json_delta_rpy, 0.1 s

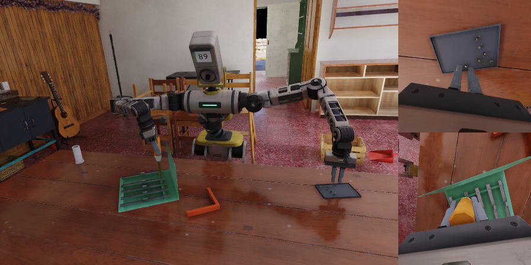R 389 -186 925, -10 24 -96, 91 40 1, 33. L 309 588 798, -1 0 -100, -12 -99 0, 14. Base. Camera 1347 304 1417, -89 -27 -37, -26 96 -6

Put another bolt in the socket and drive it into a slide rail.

{"right": {"grip": 0.21}}
